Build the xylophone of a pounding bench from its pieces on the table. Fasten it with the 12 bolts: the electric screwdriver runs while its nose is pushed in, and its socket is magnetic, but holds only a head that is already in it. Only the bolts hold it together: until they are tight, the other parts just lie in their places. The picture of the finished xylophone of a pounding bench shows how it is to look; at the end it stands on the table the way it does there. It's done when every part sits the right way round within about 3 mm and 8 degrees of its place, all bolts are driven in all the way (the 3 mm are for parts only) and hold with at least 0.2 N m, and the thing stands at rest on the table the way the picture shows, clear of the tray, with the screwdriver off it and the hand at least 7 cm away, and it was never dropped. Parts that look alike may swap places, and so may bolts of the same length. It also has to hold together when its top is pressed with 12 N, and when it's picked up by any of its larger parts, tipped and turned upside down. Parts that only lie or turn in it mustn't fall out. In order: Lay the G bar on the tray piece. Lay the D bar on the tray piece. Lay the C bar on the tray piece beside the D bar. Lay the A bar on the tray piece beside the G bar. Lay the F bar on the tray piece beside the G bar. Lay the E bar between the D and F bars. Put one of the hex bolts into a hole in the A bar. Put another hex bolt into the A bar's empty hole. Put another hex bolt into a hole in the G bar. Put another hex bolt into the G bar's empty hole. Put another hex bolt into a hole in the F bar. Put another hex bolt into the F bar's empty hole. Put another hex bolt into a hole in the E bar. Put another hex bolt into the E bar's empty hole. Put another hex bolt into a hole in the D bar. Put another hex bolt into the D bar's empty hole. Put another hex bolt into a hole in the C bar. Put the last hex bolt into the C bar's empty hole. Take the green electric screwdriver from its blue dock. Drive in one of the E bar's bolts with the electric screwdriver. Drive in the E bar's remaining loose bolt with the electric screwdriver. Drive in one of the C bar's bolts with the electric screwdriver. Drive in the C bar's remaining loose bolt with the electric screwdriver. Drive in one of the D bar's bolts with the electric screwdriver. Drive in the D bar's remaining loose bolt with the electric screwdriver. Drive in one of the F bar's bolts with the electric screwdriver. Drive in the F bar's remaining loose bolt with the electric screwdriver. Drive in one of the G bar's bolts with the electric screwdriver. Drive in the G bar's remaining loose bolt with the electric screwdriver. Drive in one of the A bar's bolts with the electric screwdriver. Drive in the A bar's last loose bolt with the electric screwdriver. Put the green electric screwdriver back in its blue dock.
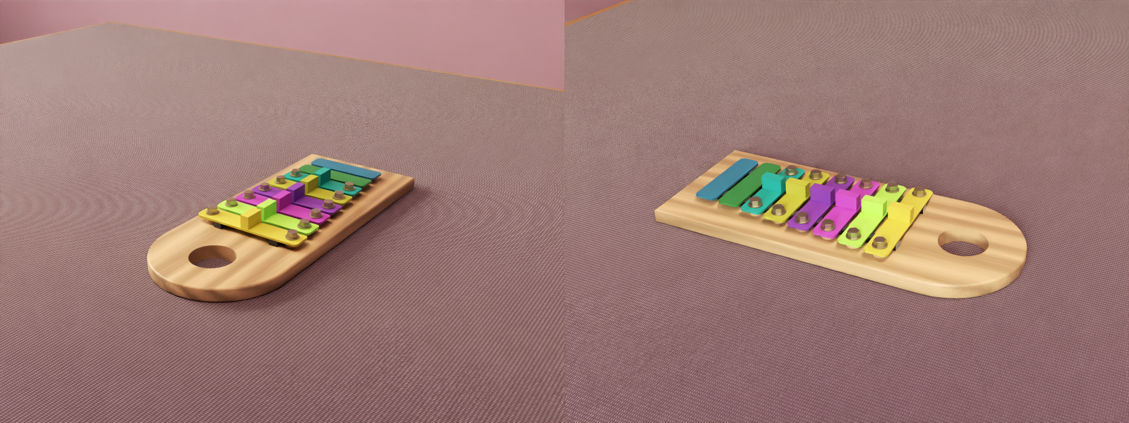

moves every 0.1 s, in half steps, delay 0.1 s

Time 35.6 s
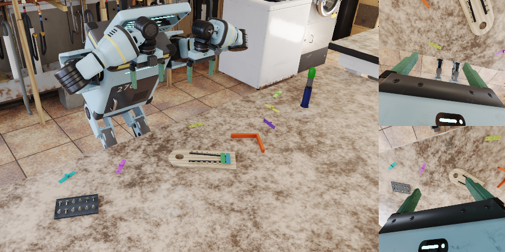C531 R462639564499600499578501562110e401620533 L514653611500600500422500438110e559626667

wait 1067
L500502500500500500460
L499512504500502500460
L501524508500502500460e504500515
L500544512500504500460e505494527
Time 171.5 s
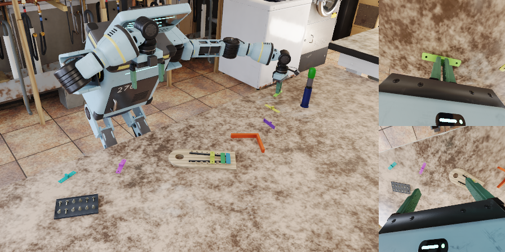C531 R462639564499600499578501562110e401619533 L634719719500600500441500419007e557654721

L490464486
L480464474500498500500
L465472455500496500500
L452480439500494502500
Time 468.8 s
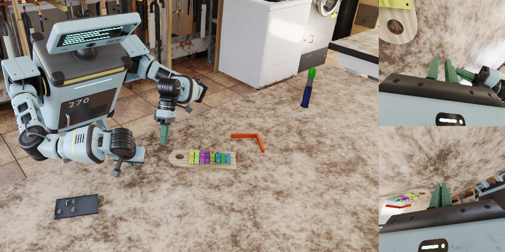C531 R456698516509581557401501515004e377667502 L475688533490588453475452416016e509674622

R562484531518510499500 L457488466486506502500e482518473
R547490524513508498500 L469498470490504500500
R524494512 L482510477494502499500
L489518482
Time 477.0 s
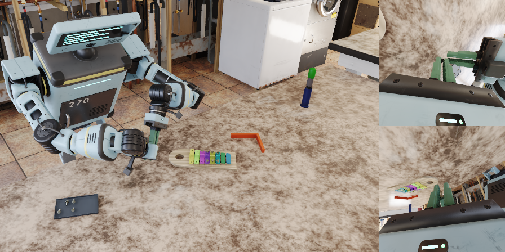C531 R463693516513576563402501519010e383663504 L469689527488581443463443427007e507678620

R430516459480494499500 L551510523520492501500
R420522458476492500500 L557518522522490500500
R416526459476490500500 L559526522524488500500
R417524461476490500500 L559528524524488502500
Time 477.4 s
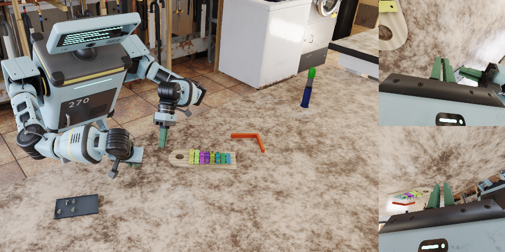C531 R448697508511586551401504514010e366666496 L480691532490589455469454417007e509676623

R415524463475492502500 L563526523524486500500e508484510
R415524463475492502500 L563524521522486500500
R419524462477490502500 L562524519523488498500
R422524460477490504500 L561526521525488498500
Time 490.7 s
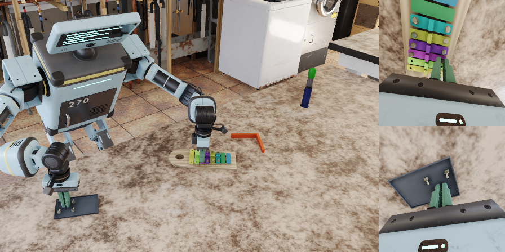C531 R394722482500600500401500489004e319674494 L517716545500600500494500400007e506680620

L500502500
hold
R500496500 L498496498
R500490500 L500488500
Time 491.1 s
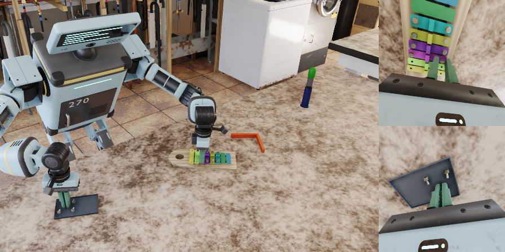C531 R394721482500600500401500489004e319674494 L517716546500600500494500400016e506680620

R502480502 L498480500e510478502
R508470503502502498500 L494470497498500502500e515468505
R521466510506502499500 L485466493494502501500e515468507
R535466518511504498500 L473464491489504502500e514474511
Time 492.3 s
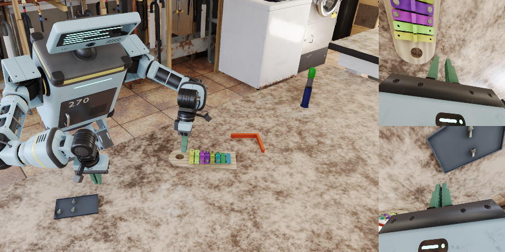C531 R425705499506595530400505503004e350671493 L495698538495597475488474404016e509674623

R582480545525510498500 L446470483481506503500
R582482545525510498500 L445472480481506503500
R582482545525510498500 L445472480481504503500
R584480545523508498500 L445472480481504503500
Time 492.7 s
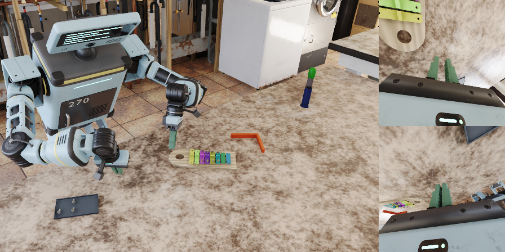C531 R443701509509588547401504511004e367671498 L483692534492592462485461409016e508675621

R582478543522508500500 L446472483481506503500
R580478542522508500500 L448472483482504501500
R569482536520508499500 L454478482484504501500
R552484527516506501500 L461490481487504502500
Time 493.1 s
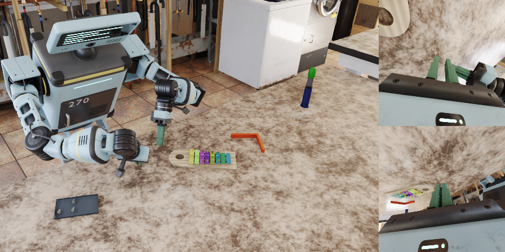C531 R461696518512578561402502517004e383668506 L472686530490586450483449416016e506677618

R531490518510504500500 L474504483492502501500
R515494509 L485514483
R504500501 L493518484498500500500e497504495
L496518487
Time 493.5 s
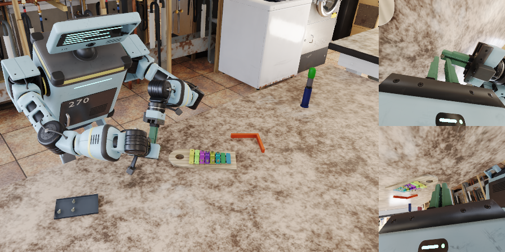C531 R467694522514574566402500520004e387667508 L467687526489583446482444419016e505678616

L499512492
hold
hold
hold
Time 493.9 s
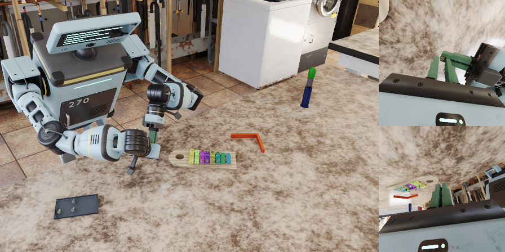C531 R466695521514574565402500520004e387667508 L466689525489583445482444419016e504679616

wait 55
L502502498497498504500
L505504495495494505500
L503508494495494505500
L501510494
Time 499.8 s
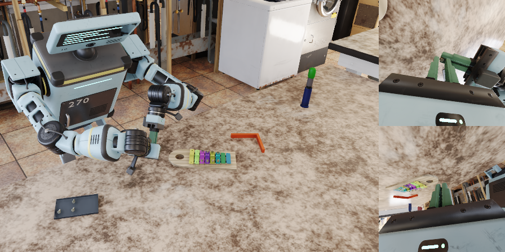C531 R467695521514574565402500520004e387667508 L467690524488581443486442420016e504681617

L499508496
hold
hold
L500500500498500500484
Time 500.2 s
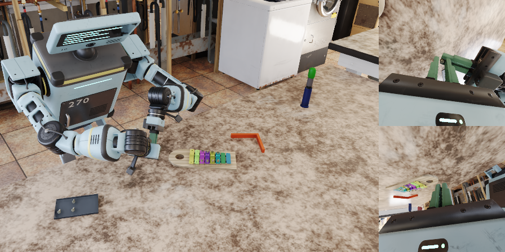C531 R466695521514574565402500520004e387667508 L467691523488581443486441420016e504681617

hold
hold
hold
R500500500500500500515
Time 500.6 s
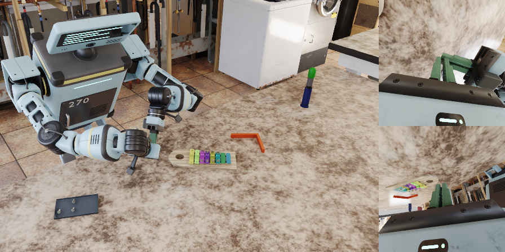C531 R467695522514574565402500520004e387667508 L467691523488581442486441421007e504682617

R500500500500500500506
hold
hold
R498498498 L500498500
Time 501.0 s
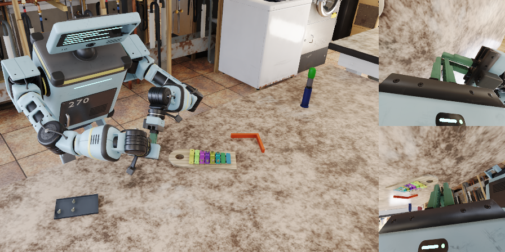C531 R467695522514574565402500520010e387667508 L467691523488581442486441421007e504682617

R497496493 L502494502
R496492487 L503488509502500500500
R489492480498500502500 L509484518
R478494472494498501500 L516482527504498501500
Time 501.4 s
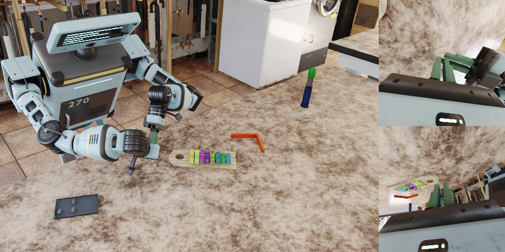C531 R465693519513575565402500520010e386665508 L468689525488581443486441420007e505680618

R459500465488494498500 L528492535510498500500
R441508463482492497500 L541504542516498499500
R425520467476490498500 L553516548523496498500
R414526469472488499500 L560524551525496496500
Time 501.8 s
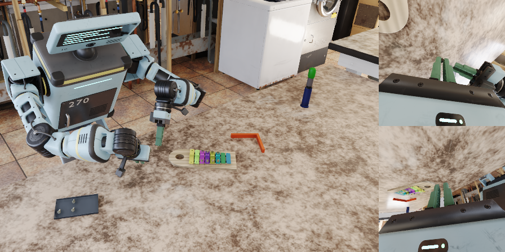C531 R454695511512582556401504514010e375667501 L476690534490587452488451414007e508678624

R411528464470486499500 L564528552525496496500
R411528460472486499500 L566530554527496497500e517482533
R411530462471486501500 L564530552527496497500
R409530464471486501500 L564530550527496497500
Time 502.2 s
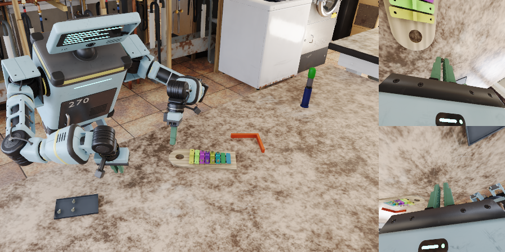C531 R434701503508593537400507503010e356669494 L490696545493595469490468406007e512675631

R411530464473486501500 L562532551525494494500
R411530462473486503500 L560530553525494494500
R413530463471484503500 L562530553527494495500e512482524
R419530466473486503500 L559528549525496496500e514470523
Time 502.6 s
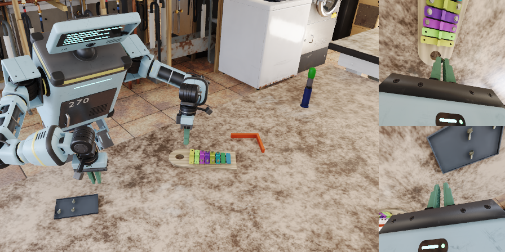C531 R415708495504598517401505491010e338670491 L503703557497599488493488401007e514673636

R422530468475488504500 L552528539519496495500
R429530474479488504500 L541530531515498496500
R450532481485492504500 L525532519511498498500
R469528489491496503500 L512530510
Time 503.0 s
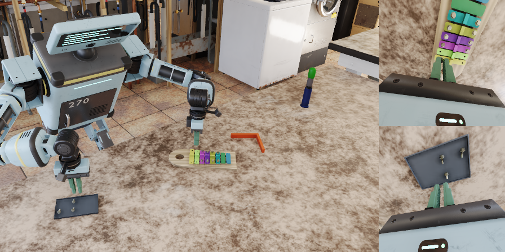C531 R401714490501600502402501482010e324670492 L512709564499600499495499400007e515671639

R485524495 L506524503
R496520499 L502516500
L498508498500500500500
hold
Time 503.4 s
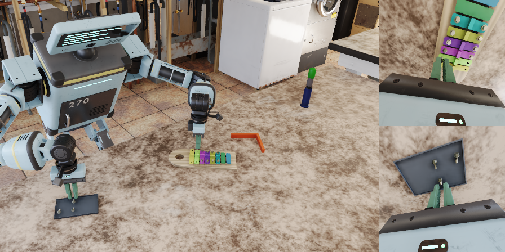C531 R399718489500600500402500482010e323671493 L513713564500600500495500400007e514672640

L500500500
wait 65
R500502500 L500502500
R500504500500498500500 L498506500
R500506500 L496510497
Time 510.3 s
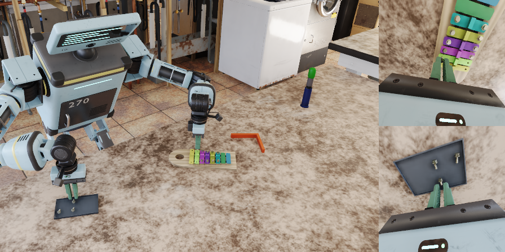C531 R399719489500600500402500482010e323672493 L513713564500600500495500400007e514673640

R500508500 L498508498
R500508500 L502504500
R500508500 L502500502
R500508500 L499500504
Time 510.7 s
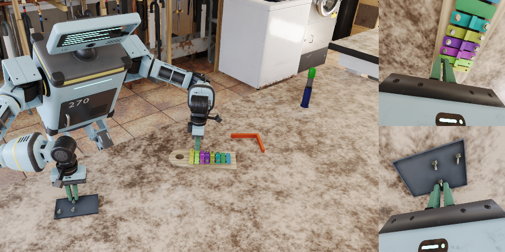C531 R399720489500600500402500481010e323672493 L512714564500600500495500400007e514673640

R500508500 L498502500
R500506500 L498504498
L500508498
R500500500498500500490 L502510500
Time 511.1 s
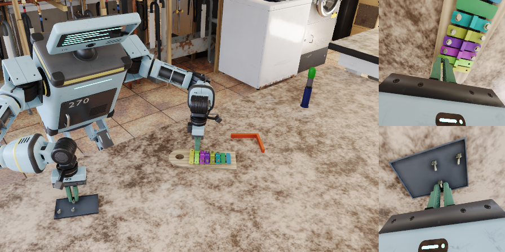C531 R399722489500600501402500481010e323673493 L512715564500600500495500400007e514674640

R500500500 L502506502
R500500500500500500500 L499504504
L498504502
L498502498
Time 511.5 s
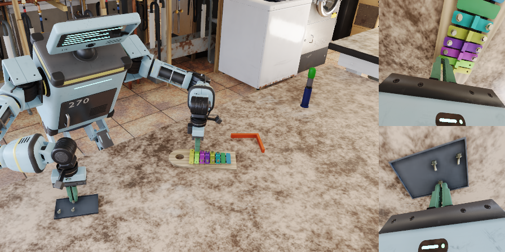C531 R399722489500600500402500481004e322673493 L512716564500600499495499400007e514674640

hold
L500502498
hold
hold
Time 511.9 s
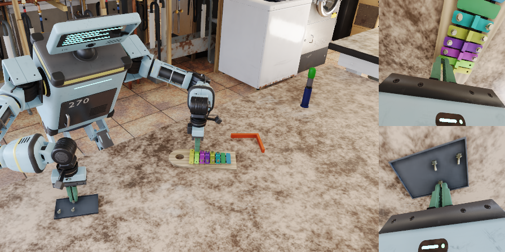C531 R399722489500600500402500481004e322673493 L512716564500600500495500400007e514674640

hold
hold
Re504534511 Le477556490
hold
hold
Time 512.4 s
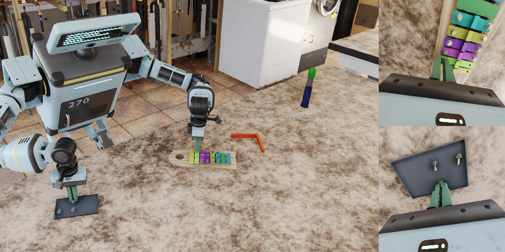C531 R399722489500600500402500481004e323677495 L512716564499600499495499400007e511681639

L502504500
hold
hold
hold
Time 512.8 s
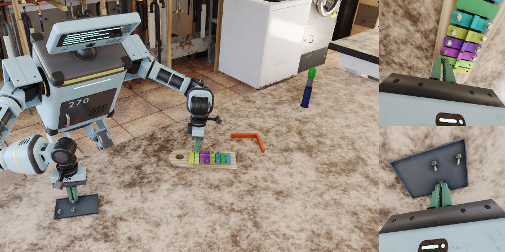C531 R399722489500600500402500481004e323677495 L512716564500600500495499400007e511681639

hold
hold
hold
hold
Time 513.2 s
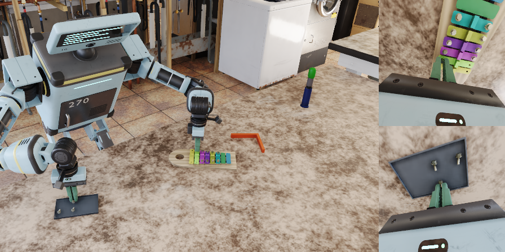C531 R399722489500600500402500481004e323677495 L512716564500600500495500400007e511681639

hold
hold
hold
hold
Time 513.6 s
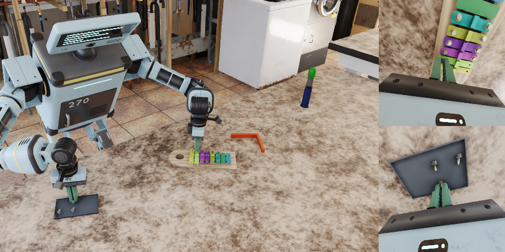C531 R399722489500600500402500481004e323677495 L512716564500600500495500400007e511681639

hold
hold
hold
hold
hold
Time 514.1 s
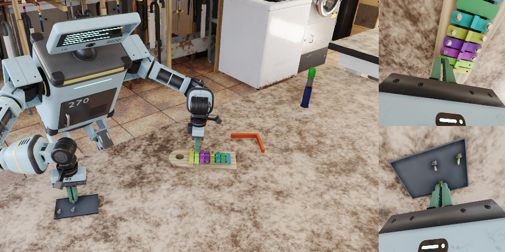C531 R399722489500600500402500481004e323677495 L512716564500600500495500400007e511681639

hold
hold
L500504502500500500514
L500504502500500500509
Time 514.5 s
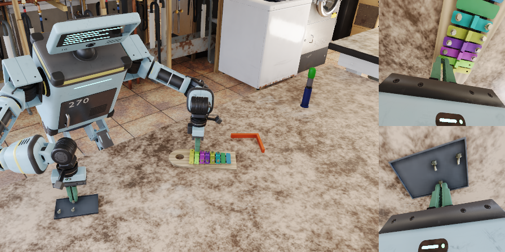C531 R399722489500600500402500481004e323677495 L512716564500600500495500400017e511681639

hold
hold
L500498498
R500494500 L500494500
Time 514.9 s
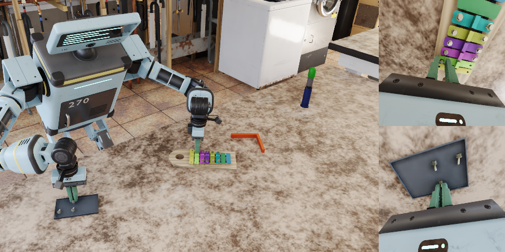C531 R399722489500600500402500481004e323677495 L512716564500600500495500400016e511681639

R500484500 L500486500e506482499
R504474503500498500500 L496476497e511470498
R511468506500494498500 L493470491499502504500e512464492
R521468510499488494500 L487468483501506508500e509466483
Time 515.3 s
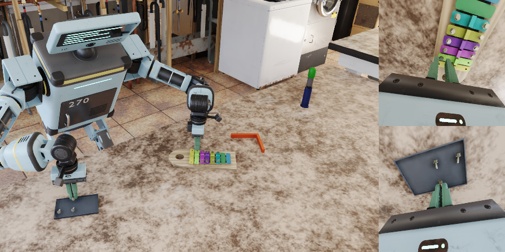C531 R400717490501600500402501479004e324675494 L511712563499600499494499400016e513676638

R532470514498482489500 L479470478500508510500e506466477
R543478520498476486500 L473474471500510510500e503470472
R550482525497470483500 L469476466500510512500e502470468
R554484528497468483500 L469480466500510514500e500474465
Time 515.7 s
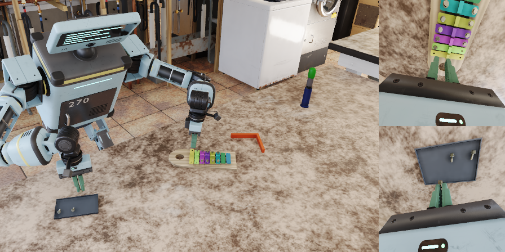C531 R409712494510599499408509462004e328675493 L506706557491600500487499401016e514669632

R556484526495468483500 L471480467500512514500
R558484526493468483500 L470478464498512514500
R555486524493470483500 L468478464498510514500e492484466
R554484526493468483500 L468478464498512514500e494474466
